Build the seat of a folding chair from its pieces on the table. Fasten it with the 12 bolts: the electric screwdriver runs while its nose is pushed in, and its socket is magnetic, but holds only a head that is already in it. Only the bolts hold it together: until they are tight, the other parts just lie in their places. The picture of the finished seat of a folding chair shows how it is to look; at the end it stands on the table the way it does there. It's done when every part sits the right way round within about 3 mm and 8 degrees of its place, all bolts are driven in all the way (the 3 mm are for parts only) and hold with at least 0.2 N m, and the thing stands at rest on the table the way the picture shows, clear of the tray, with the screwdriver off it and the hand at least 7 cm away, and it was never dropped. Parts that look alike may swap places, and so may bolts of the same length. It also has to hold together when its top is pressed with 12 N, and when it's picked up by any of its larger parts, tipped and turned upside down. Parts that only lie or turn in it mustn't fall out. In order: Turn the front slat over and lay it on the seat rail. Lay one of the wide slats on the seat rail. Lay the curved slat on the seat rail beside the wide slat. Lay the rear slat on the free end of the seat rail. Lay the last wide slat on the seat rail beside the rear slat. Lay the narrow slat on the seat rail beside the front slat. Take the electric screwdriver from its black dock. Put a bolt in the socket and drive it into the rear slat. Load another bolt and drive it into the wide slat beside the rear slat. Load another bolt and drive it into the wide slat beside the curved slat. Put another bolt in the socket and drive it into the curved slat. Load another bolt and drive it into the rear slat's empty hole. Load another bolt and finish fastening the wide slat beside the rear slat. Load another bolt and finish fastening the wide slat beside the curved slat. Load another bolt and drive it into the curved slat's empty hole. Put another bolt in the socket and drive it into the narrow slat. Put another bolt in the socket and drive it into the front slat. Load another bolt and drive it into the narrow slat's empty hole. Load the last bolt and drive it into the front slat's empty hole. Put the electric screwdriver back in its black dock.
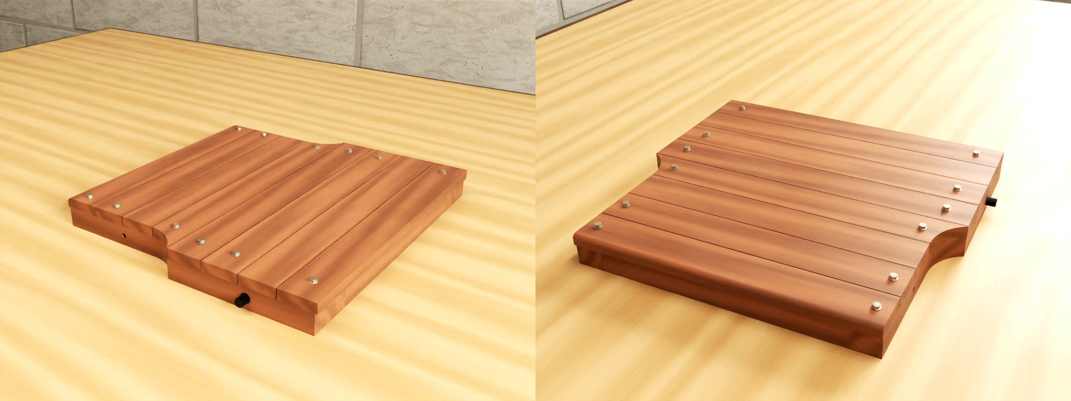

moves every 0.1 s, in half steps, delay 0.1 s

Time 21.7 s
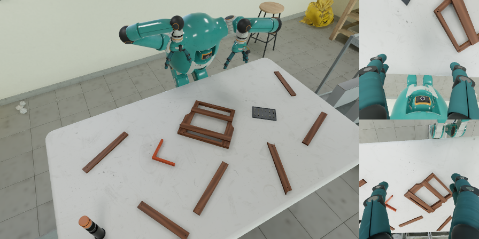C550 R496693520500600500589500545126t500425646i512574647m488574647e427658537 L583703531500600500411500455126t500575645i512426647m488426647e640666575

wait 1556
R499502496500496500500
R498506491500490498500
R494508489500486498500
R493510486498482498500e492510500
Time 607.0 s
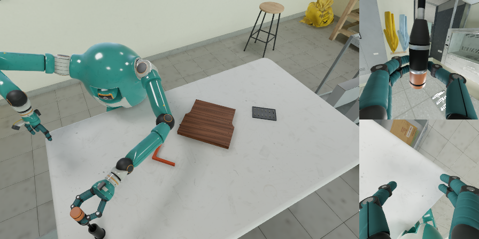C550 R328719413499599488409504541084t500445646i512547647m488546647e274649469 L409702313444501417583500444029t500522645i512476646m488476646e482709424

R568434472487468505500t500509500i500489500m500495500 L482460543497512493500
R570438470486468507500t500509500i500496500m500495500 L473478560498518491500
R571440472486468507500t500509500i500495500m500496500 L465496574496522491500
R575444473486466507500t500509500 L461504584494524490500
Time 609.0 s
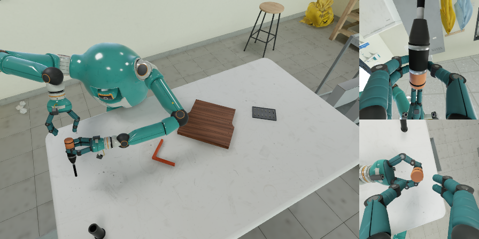C550 R375688395496591458405483473056t500463645i512535647m488536646e308637449 L375710386405484473532461413028t500521644i512476646m488477646e498716435

L500500500
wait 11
Lm500527489
Li500527489
hold
hold
hold
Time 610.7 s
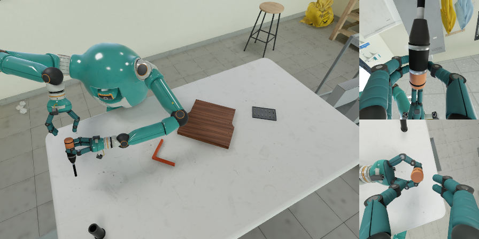C550 R375689395496591458405483473056t500463645i512535647m488536646e308637449 L375710386405484473531461413028t500521645i512476646m488477646e498716435

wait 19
Lt500471487
hold
hold
hold
hold
R500504498
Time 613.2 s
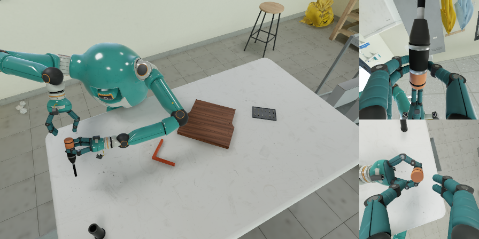C550 R375689395496591458405483473056t500463645i512535647m488536646e308637449 L375710386405484473531461413028t500522645i512476646m488477646e498716435

R501512494
R503526488
R501540484500500502500e506510489
R500554480
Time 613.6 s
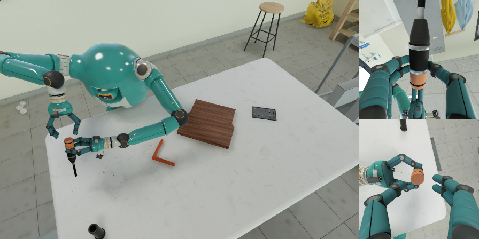C550 R375692393496591458405483473056t500463645i512536647m488536646e308638448 L375710386405484473532461413028t500522645i512476646m488477646e498716435

R499564475
R498568471
R499568467
R499560469500500500500
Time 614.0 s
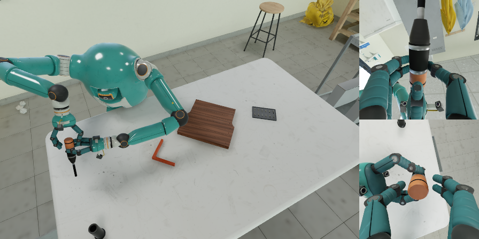C550 R375706388495591458405482473056t500463645i512536647m488536646e310643443 L375710386405484473531461413028t500522645i512476646m488477646e498716435

R497552475e508520483
R498542483 Le499508504
R499532487
R497522493
